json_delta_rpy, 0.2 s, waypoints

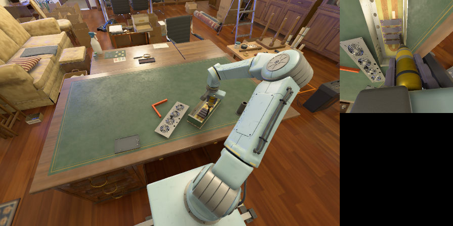R 523 -254 926, 0 -1 -100, -73 -69 1, 32. Base. Camera 13 161 1526, 62 -20 -76, -30 -95 0

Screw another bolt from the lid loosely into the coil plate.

{"arm": {"position": {"x": 0.0, "y": -0.3, "z": -2.5}, "rotation": {"roll": 0.2, "pitch": -0.3, "yaw": -0.1}, "grip": 0.00}, "base": {"forward": 0.0, "left": -0.1, "turn_left": 0.0}}
